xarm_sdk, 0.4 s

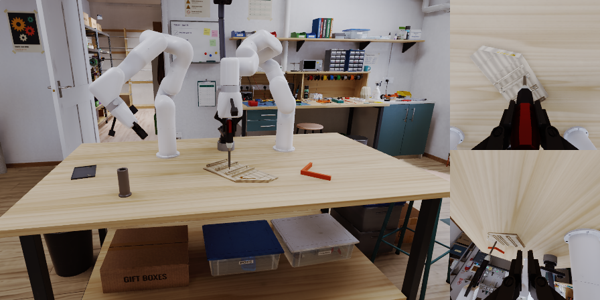R 285 -432 941, 3 61 -79, -93 -27 -24, 8. L 405 -58 979, 1 0 -100, 0 -100 0, 28. Camera 1562 -283 1245, -94 17 -30, 17 98 0
right.set_servo_cartesian([285.3, -432.4, 941.1, -162.9, 34.3, -64.0])
right.set_gripper_position(76)
left.set_servo_cartesian([404.9, -58.1, 979.1, 180.0, -0.6, 0.1])
left.set_gripper_position(270)

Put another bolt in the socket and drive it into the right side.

right.set_servo_cartesian([271.6, -477.3, 931.1, -183.6, 28.8, -101.4])
right.set_gripper_position(86)
left.set_servo_cartesian([404.9, -58.0, 980.0, 180.0, -0.6, 0.1])
left.set_gripper_position(1)
